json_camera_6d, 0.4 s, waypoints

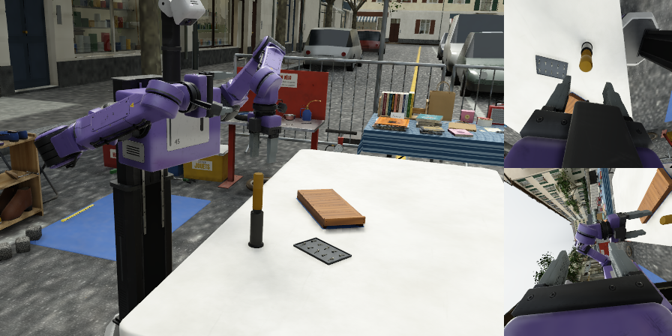R -64 -186 1201, 61 -19 77, -4 96 27, 74. L 31 -36 1418, -3 96 29, -66 -24 71, 62. Base. Camera 1392, 3 -96 -28
{"right": {"position": [-0.064, -0.186, 1.201], "rotation": [0.790, 0.200, -0.579, -0.042, 0.961, 0.275], "gripper": 0.074}, "left": {"position": [0.031, -0.036, 1.418], "rotation": [-0.752, 0.164, -0.638, -0.658, -0.237, 0.715], "gripper": 0.062}, "base": [0.000, 0.000, 0.000]}

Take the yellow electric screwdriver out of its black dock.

{"right": {"position": [-0.064, -0.186, 1.201], "rotation": [0.790, 0.196, -0.580, -0.038, 0.961, 0.273], "gripper": 0.074}, "left": {"position": [0.021, -0.026, 1.400], "rotation": [-0.752, 0.159, -0.640, -0.658, -0.232, 0.716], "gripper": 0.062}, "base": [0.000, 0.000, 0.000]}
